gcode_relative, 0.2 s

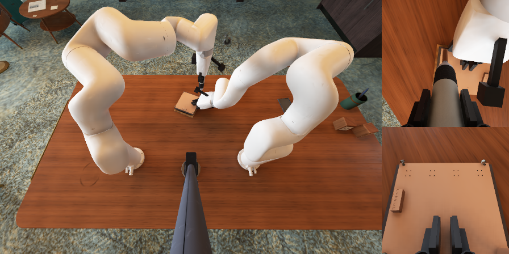R 412 -28 57, 31 70 -64, 92 -40 0, 10. L 464 -58 226, -1 0 -100, -96 26 1, 31. Camera -100 0 786, 42 0 -91, 0 -100 0

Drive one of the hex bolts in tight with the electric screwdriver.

T2 G91 G1 X0.9 Y-0.7 Z-1.0 A0.0 B0.0 C0.0 S0.0
